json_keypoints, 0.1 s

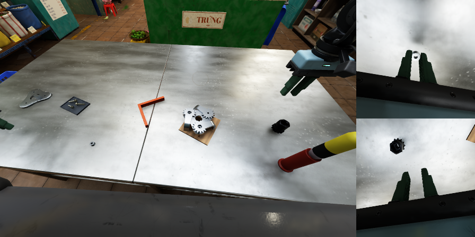R 535 -348 179, 0 0 -100, 0 100 0, 24. L 433 692 46, 1 1 -100, 2 100 1, 15. Base. Camera 211 4 460, 58 3 -82, 5 -100 0
{"right": {"points": [534.8, -348.1, 299.5, 534.6, -370.3, 179.5, 534.5, -326.7, 179.4]}, "left": {"points": [432.1, 691.5, 165.6, 433.7, 710.2, 45.8, 433.1, 674.8, 45.5]}, "base": [0.0, 0.0, 0.000]}

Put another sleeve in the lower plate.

{"right": {"points": [534.9, -348.1, 299.4, 534.7, -370.3, 179.5, 534.6, -326.8, 179.3]}, "left": {"points": [437.1, 641.9, 175.6, 441.2, 656.4, 55.6, 440.0, 627.4, 55.6]}, "base": [0.0, 0.2, 0.000]}
